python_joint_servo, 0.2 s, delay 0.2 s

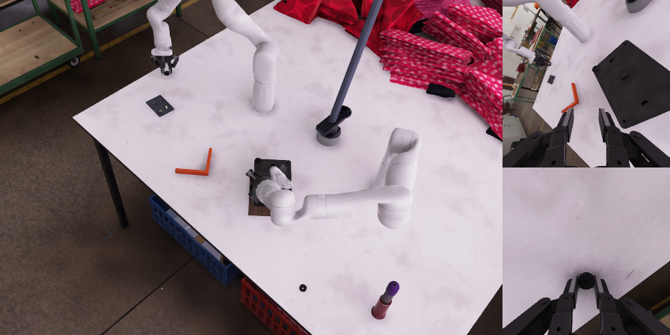R joints -62 45 13 97 -14 40 127, 229 -793 28, 0 0 -100, 71 -70 0, 24. L joints -22 71 -77 72 14 74 139, 511 49 223, -41 -69 -59, -26 71 -65, 37. Camera 1298 722 1573, -47 -42 -78, -69 72 3
right.servo_j([-1.082, 0.792, 0.220, 1.686, -0.241, 0.694, 2.212])
right.gripper.move(0.024)
left.servo_j([-0.393, 1.241, -1.352, 1.256, 0.251, 1.294, 2.423])
left.gripper.move(0.037)

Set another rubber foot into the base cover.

right.gripper.move(0.018)
left.servo_j([-0.452, 1.371, -1.413, 1.303, 0.155, 1.113, 2.436])
